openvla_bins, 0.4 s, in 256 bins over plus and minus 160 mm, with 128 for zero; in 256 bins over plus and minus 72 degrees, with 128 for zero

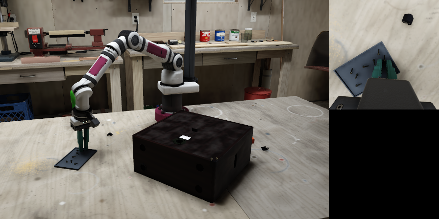R -315 149 1147, -11 88 46, 77 -22 60, 10. Camera 553, 0 -94 -34

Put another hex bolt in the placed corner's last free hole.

128 132 129 128 128 128 32
